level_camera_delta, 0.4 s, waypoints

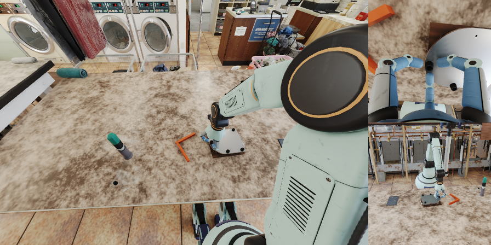R 151 597 332, 0 100 -1, 95 0 -30, 31, tips 0 -23 133, 21 12 133, -20 12 133. Base. Camera 639, 0 79 62, 100 0 0

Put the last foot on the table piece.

R463363484500492500499t500499500i500499500m500499500 B500500500
